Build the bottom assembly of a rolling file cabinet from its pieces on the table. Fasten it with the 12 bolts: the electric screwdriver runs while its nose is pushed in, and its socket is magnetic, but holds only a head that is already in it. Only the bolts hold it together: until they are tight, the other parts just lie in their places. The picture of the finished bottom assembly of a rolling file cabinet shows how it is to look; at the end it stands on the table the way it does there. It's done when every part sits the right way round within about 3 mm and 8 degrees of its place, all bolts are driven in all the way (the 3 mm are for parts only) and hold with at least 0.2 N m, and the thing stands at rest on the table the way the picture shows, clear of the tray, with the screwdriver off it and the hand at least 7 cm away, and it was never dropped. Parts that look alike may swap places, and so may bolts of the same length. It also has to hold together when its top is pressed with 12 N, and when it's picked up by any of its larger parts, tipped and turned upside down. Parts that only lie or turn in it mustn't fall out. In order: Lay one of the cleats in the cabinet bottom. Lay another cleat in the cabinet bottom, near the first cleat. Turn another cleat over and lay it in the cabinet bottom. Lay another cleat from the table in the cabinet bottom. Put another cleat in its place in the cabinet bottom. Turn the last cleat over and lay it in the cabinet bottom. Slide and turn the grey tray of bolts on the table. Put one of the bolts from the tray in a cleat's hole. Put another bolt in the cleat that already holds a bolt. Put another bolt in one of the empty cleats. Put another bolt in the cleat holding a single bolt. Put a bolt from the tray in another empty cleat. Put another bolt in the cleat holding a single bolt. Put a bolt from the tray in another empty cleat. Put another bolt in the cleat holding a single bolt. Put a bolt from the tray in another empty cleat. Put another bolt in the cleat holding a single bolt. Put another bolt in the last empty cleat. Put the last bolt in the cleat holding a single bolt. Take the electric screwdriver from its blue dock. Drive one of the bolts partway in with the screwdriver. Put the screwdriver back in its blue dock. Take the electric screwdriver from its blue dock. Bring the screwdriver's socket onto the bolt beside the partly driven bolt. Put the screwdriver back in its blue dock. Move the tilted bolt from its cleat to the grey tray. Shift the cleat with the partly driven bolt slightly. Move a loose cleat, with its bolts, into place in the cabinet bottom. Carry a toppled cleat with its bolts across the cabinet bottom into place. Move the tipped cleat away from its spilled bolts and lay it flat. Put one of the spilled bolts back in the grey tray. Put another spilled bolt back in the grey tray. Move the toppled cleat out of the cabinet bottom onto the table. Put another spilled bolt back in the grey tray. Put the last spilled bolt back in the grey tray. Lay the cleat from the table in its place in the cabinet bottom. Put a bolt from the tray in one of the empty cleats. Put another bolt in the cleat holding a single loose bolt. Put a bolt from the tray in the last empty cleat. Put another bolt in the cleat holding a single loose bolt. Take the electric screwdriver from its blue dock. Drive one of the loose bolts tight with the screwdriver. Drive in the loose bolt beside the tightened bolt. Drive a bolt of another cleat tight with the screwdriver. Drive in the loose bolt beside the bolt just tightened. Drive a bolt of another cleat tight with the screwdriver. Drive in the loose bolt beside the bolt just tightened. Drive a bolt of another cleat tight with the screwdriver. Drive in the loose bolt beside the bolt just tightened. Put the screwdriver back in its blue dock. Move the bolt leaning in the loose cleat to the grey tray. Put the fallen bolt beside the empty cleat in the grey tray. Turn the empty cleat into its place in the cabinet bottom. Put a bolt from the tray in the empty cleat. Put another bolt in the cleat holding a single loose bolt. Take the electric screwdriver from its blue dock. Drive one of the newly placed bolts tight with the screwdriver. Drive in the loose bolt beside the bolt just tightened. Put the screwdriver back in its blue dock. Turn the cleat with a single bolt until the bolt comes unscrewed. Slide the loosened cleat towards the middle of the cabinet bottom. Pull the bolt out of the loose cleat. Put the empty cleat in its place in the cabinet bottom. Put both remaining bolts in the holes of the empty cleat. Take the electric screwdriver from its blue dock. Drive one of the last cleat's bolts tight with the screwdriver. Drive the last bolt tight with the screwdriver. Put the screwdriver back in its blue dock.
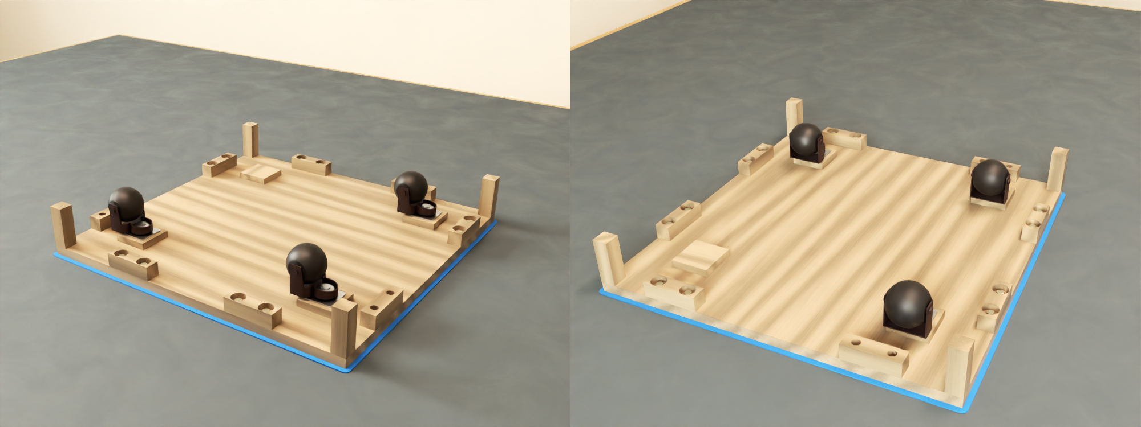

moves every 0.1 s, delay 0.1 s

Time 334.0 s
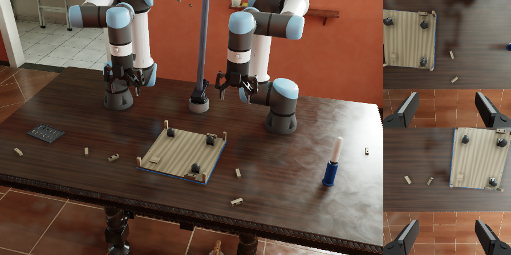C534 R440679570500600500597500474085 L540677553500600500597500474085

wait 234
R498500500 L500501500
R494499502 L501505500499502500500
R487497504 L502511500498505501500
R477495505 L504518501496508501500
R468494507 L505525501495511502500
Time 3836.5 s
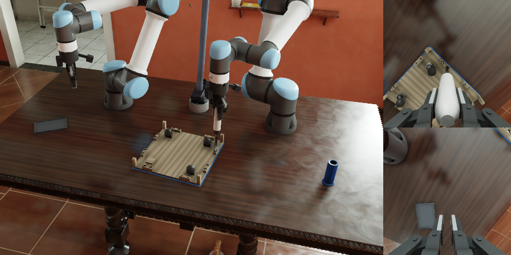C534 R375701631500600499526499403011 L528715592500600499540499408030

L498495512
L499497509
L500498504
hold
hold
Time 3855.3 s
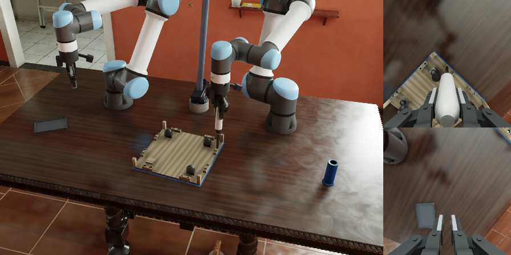C534 R375701631500600499526499403011 L530719597501600500540499408030

hold
hold
L500505501
hold
hold
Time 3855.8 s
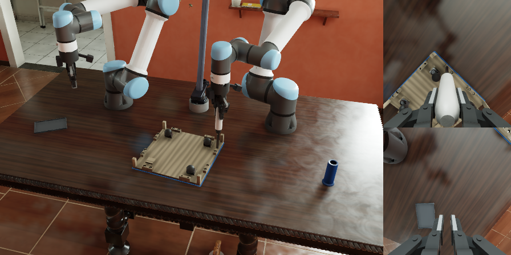C534 R375701631500600499526499403011 L530719597501600500540499408030

hold
L501505501
hold
hold
hold
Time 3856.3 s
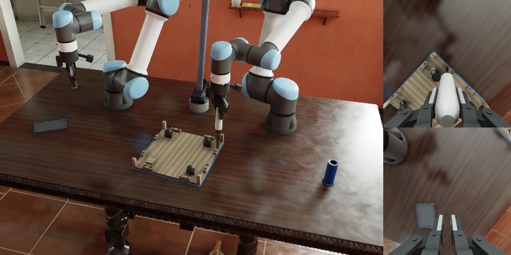C534 R375701631500600499526499403011 L530719597501600500540499408030

L501505500
hold
L501506501
hold
L501505501
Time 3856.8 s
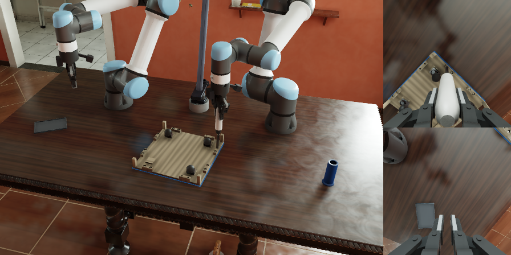C534 R375701631500600499526499403011 L530720597501600500540499408030

hold
hold
hold
L500505501
hold
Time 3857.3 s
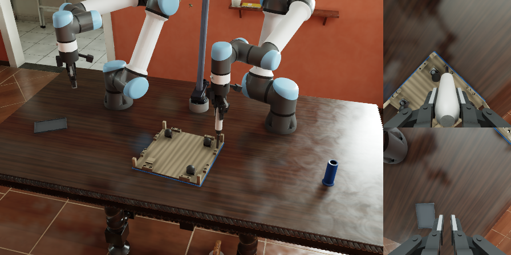C534 R375701631500600499526499403011 L530720597501600500540499408030

L501505500
L501505500
hold
hold
L501505501
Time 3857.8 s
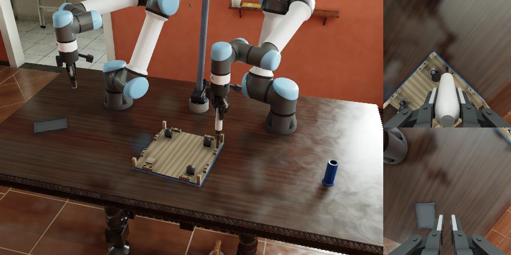C534 R375701631500600499526499403011 L530720597501600500540499408030

hold
hold
hold
L501506501
hold
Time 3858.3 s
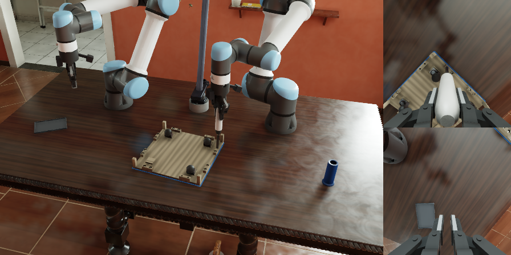C534 R375701631500600499526499403011 L530720597501600500540499408030

hold
hold
L500505500
hold
L501505501
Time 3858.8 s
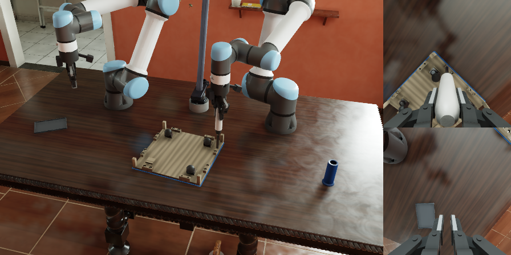C534 R375701631500600499526499403011 L530720597501600500540499408030

hold
hold
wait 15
L501501500
L500496500
L500490500
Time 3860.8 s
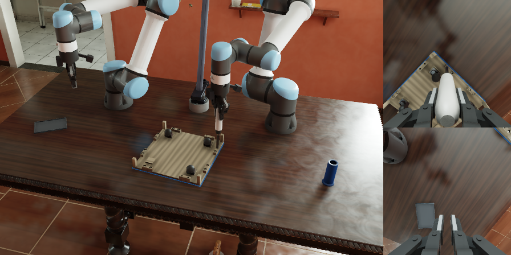C534 R375701631500600499526499403011 L530719597501600500540499408030

L500487500
L498487499
L496490499
L494493497
L493495496
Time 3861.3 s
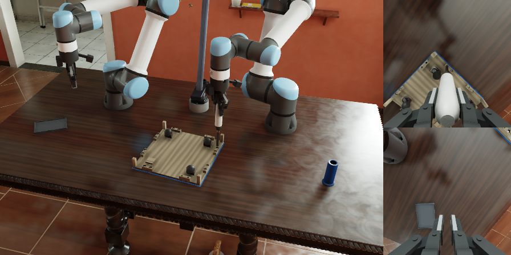C534 R375701631500600499526499403011 L529714597502600500540499408030

L495498497
hold
hold
hold
hold
hold
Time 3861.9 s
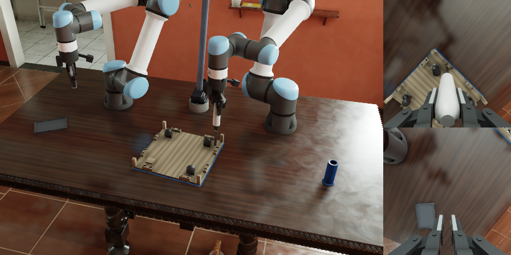C534 R375701631500600499526499403011 L527713596502600500540499408030

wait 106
L501498500
L506496498
L512494495
L522491491
L531488487
L538485484
